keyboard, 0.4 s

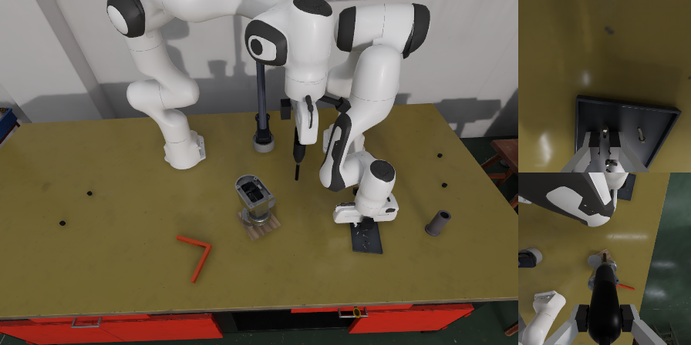R 86 450 548, 0 100 0, 3 0 -100, 33. L 321 868 528, 0 100 0, 100 0 2, 9. Camera 884, -3 74 67, 100 4 0

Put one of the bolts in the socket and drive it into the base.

R> e3 x10 L> x9
